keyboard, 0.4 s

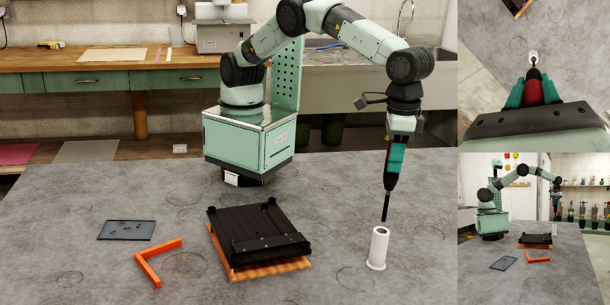R 373 425 907, 0 100 1, 24 -1 97, 34. Camera 712, 0 40 92, 100 0 0

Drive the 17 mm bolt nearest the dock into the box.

> a16 r11 w2 e3 x33
